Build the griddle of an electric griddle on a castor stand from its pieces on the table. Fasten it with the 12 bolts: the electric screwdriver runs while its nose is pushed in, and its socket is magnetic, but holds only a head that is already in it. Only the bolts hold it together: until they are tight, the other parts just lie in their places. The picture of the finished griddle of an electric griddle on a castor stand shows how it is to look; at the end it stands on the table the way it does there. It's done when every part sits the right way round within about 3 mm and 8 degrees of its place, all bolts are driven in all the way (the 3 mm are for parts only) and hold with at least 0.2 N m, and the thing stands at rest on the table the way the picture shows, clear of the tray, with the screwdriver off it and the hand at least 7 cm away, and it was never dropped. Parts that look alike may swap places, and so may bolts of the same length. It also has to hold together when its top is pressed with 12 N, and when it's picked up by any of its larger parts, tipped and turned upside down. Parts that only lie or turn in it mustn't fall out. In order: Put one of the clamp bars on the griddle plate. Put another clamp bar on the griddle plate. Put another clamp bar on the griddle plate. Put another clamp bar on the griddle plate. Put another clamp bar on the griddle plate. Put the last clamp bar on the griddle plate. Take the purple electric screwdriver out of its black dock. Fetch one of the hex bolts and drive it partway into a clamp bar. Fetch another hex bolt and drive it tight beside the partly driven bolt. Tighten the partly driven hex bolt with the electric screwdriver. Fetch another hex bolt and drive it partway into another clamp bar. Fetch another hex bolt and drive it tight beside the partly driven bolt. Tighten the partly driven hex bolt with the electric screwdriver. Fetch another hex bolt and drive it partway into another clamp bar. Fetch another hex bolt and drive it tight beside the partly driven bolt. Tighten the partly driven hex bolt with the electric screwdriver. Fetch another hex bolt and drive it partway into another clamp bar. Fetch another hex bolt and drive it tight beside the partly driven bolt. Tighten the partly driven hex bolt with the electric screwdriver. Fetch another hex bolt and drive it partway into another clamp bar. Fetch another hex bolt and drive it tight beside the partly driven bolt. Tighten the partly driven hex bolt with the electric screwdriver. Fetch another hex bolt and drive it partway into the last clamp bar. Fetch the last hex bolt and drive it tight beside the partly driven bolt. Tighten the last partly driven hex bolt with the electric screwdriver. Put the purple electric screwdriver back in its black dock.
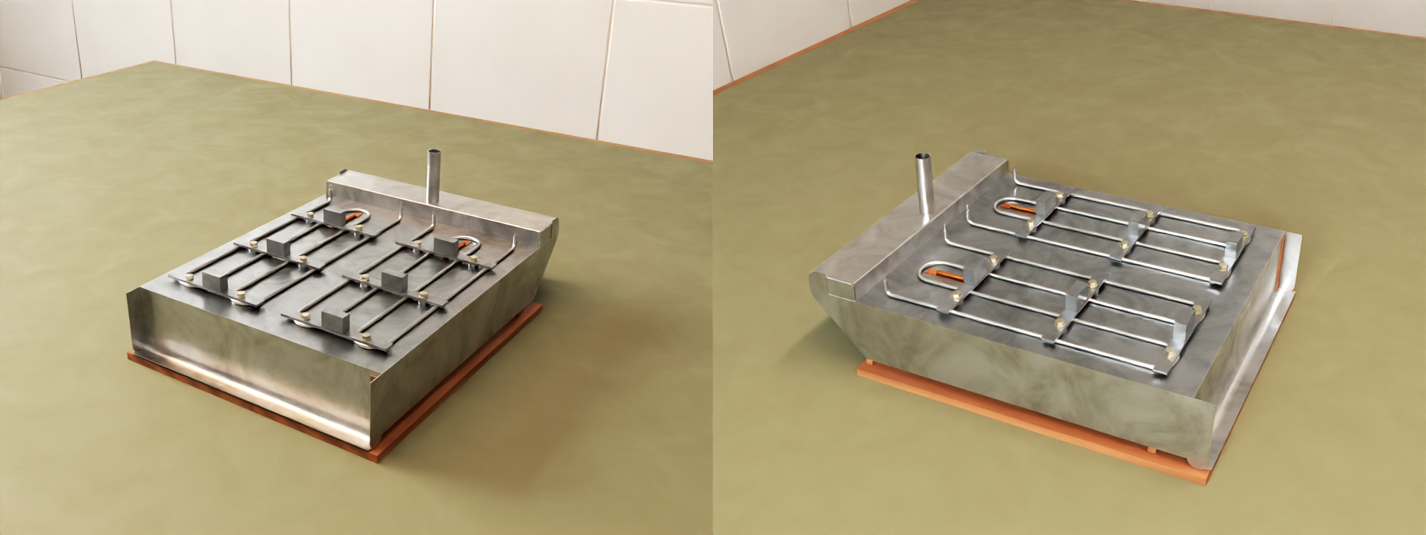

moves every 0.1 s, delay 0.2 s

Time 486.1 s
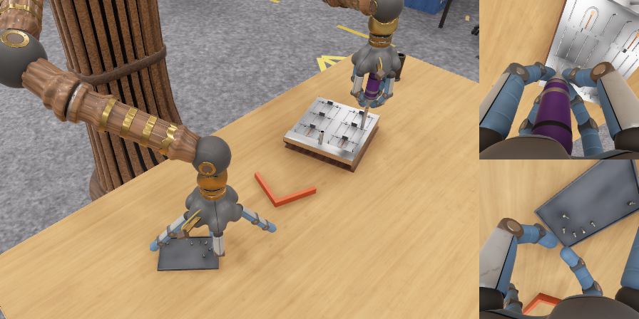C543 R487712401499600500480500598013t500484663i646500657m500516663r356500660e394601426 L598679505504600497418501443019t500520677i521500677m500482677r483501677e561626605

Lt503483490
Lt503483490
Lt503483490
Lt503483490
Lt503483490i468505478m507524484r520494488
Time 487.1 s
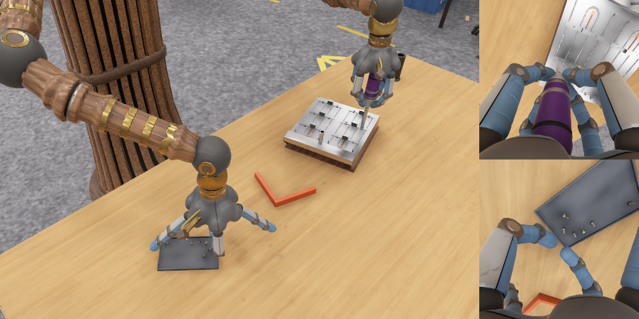C543 R487712401499600500480500598013t500484663i646500657m500516663r356500660e393601426 L598679505504600497418501443019t500520677i521500678m500482676r483501678e560627605

L499498500t503483490
L499494501t503483490
L499491501t503483490
L499487501t503482489
L498484502t503482489
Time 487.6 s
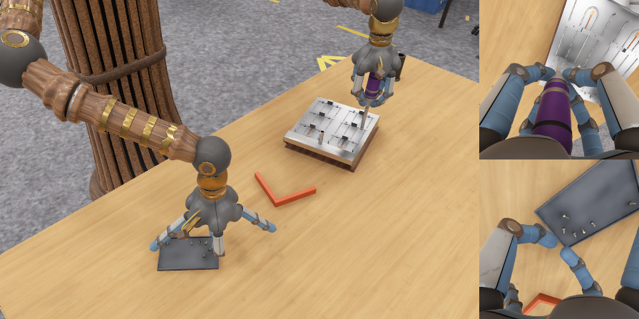C543 R487712401499600500480500598013t500484663i646500657m500516663r356500660e393601426 L598678505504600497418501443019t500520677i521500678m500482677r483501678e561626605

L495487504t503482490
L490492507t503482490
L485495511t503482489e499502509
L482497514t503483489e501498515
L481498515t503483489e504494517
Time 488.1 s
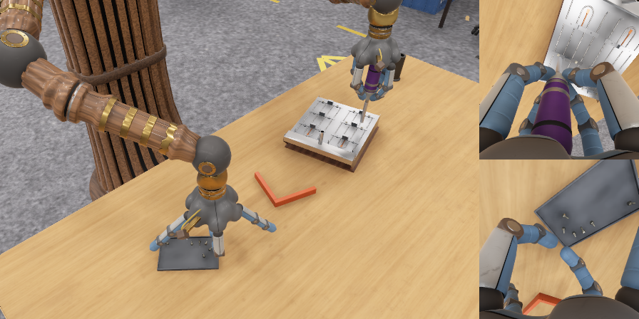C543 R487712401499600500480500598013t500484663i646500657m500516663r356500660e393601426 L596673507504600496418501443019t500520677i521500678m500482677r483501678e561626606

L484499513t503483489e504494514
L489499509t503483489e504493508
L493498504t503483489e504491503
L497498502t503482489e504491500
Lt503482489i469504479
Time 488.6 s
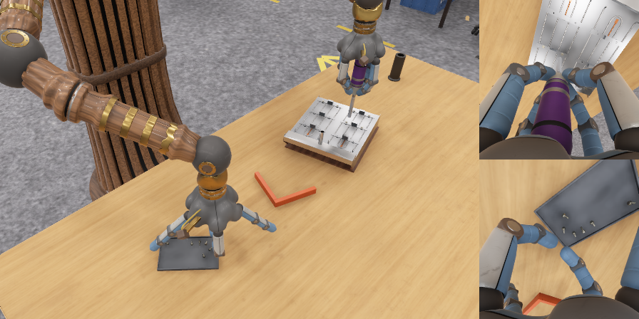C543 R487712401499600500480500598013t500484663i646500657m500516663r356500660e393601426 L588673513504600496418501443019t500520677i521500678m500482677r483501678e562624616

Lt503483489r519495488
Lt503483489
Lt503482489
Lt503482489r519496488
Lt503483489
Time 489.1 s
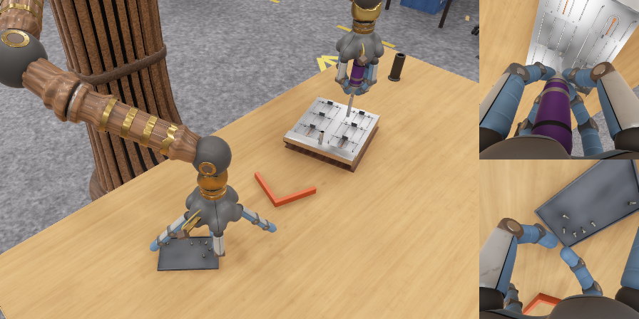C543 R487712401499600500480500598013t500484663i646500657m500516663r356500660e393601427 L588673514504600497418501443019t500520677i521500678m501482677r483500677e563622617

Lt503483489
Lt503482489
Lt503482489
Lt503482489
Lt503482489
Lt503482489
Lt503482489
L499501499t503482489
L498504498t503482489
L498506497t503482489
L498506497t503482489
L498504499t503482489
L498502500t503482489
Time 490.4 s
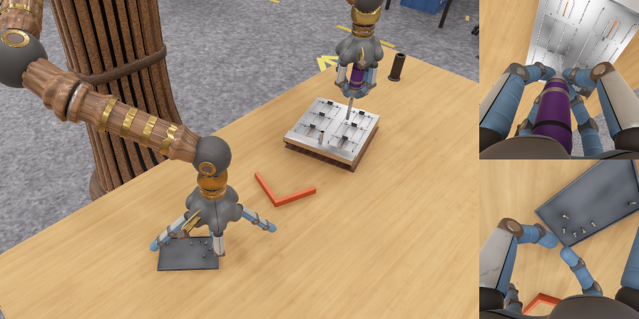C543 R487712401499600500480500598013t500484663i646500657m500516663r356500660e393601427 L587676512504600497418501443019t500520677i521501678m501482677r483500677e563623616

L499500501t503482489
L499500501t503482489
Lt503482489
L500500500t503483489
Lt503483489
